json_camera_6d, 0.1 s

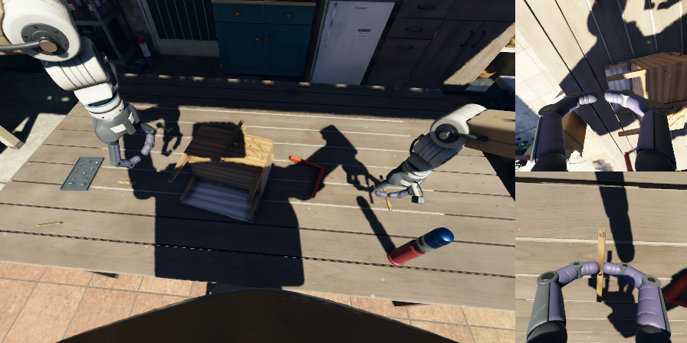R 410 80 688, 0 56 83, -100 -8 5, 4, tips 0 -11 129, 0 9 130. L -281 -34 527, 0 57 82, 46 -73 51, 9, tips 0 13 130, 0 -12 130. Base. Head 0 55. Camera 665, 0 -57 -82
{"right": {"position": [0.410, 0.080, 0.688], "rotation": [-0.092, 0.823, -0.561, -0.996, -0.076, 0.052], "gripper": 0.004, "thumb": [0.000, -0.011, 0.129], "index": [0.000, 0.009, 0.130]}, "left": {"position": [-0.281, -0.034, 0.527], "rotation": [-0.888, -0.382, 0.258, 0.461, -0.730, 0.505], "gripper": 0.009, "thumb": [0.000, 0.013, 0.130], "index": [0.000, -0.012, 0.130]}, "base": [0.000, 0.000, 0.000], "head": [0.000, 0.959]}

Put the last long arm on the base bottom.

{"right": {"position": [0.410, 0.052, 0.649], "rotation": [-0.092, 0.818, -0.567, -0.996, -0.076, 0.051], "gripper": 0.001, "thumb": [0.000, -0.008, 0.128], "index": [0.000, 0.006, 0.128]}, "left": {"position": [-0.282, -0.034, 0.527], "rotation": [-0.888, -0.382, 0.258, 0.461, -0.730, 0.505], "gripper": 0.009, "thumb": [0.000, 0.013, 0.130], "index": [0.000, -0.012, 0.130]}, "base": [0.000, 0.000, 0.000], "head": [0.000, 0.958]}
